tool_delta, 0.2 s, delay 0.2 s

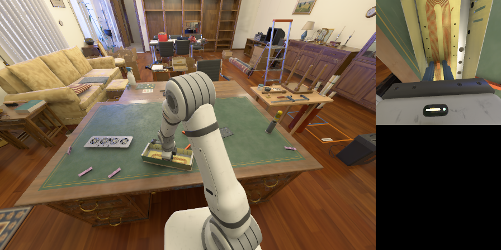R -107 678 440, 1 100 1, 21 -1 98, 20. Base. Camera 709, 0 66 75, 100 0 0

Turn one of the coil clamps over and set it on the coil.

R501500474500500500500
